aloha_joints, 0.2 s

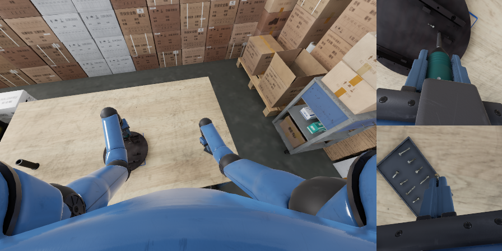R joints -14 21 49 -6 -91 -16, 443 -152 70, -33 -19 -93, -51 86 1, 2. L joints 22 19 73 0 -92 9, 517 391 167, 0 0 -100, 50 -86 0, 36. Torso joints 844. Base. Camera 96 -2 993, 50 -1 -87, -2 -100 0
[0.379, 0.333, 1.269, -0.004, -1.608, 0.150, 0.39, -0.239, 0.361, 0.857, -0.108, -1.590, -0.285, 0.02, 0.844, 0.000, 0.000, 0.000]

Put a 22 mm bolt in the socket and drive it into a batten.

[0.381, 0.332, 1.258, -0.001, -1.597, 0.148, 0.28, -0.221, 0.465, 0.677, 0.006, -1.588, -0.003, 0.00, 0.843, 0.000, 0.000, 0.000]
